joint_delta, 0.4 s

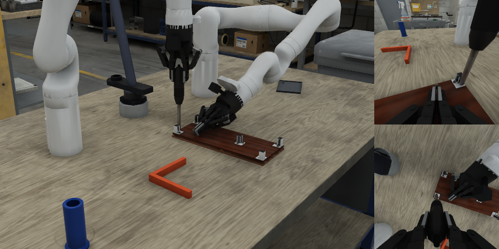R joints 28 15 -36 114 11 53 43, 243 -44 199, 0 1 -100, 93 36 0, 28. L joints -26 86 -59 125 12 3 95, 308 -19 36, -23 -85 -47, -97 26 0, 2. Camera 1074 -1027 571, -58 72 -38, 77 63 1

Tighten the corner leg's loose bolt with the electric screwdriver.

R502502500500502498497472 L502500502500500499500498
